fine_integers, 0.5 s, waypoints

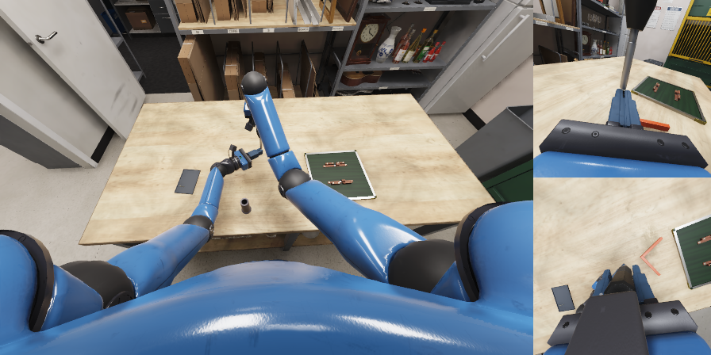R 681 -8 308, 33 -6 -94, -17 -99 0, 37. L 669 -1 136, 51 -86 -7, -86 -51 0, 2. Base. Camera 99 -4 829, 52 -3 -86, -6 -100 0
68061,-760,30812,30540,-2580,5325,3728,66891,-138,13640,16537,-9464,15443,173,0,0,0

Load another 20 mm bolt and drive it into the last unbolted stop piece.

67707,-808,30871,30537,-2579,5363,2719,66880,-147,13821,16483,-9457,15483,0,4,-9,-1
